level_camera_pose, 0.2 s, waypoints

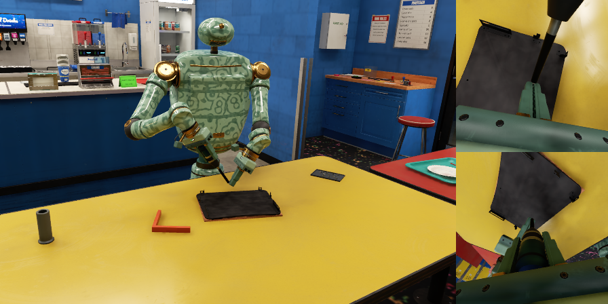R -53 463 1392, 54 83 14, -75 39 54, 36. L 37 577 1418, -50 85 -16, -29 1 96, 2. Base. Camera 661, 1 30 95, 100 -3 0
R487616598554583514425539554036 L509644604450585484471501596002 B500500500

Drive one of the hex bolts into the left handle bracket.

R487616598554583515440526575000 L509644604450585484471501596000
